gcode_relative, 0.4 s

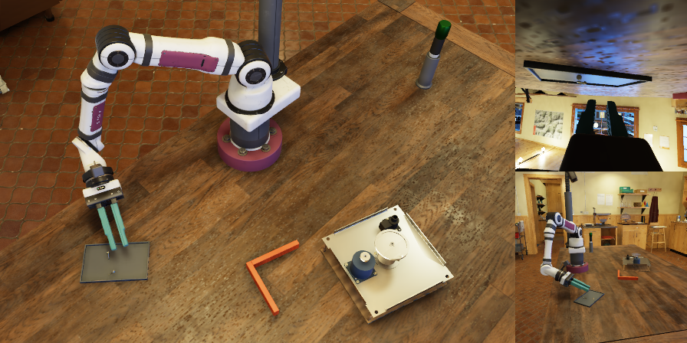R 29 -433 807, 85 -35 -39, 39 92 4, 14. Camera 673 -657 1880, -42 44 -79, 70 71 2

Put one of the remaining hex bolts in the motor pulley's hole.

G91 G1 X-18.2 Y-15.8 Z-16.2 A-2.4 B0.2 C-5.5 S14.5
